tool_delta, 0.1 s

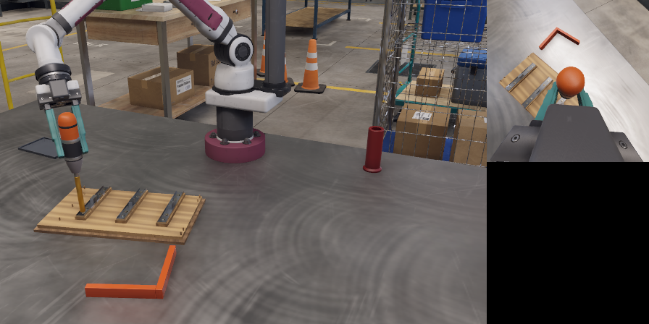R -343 386 922, 28 80 -52, -89 1 -45, 34. Camera 1318, 0 41 91, 100 1 0

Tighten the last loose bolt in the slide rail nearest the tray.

R497500505500499500466
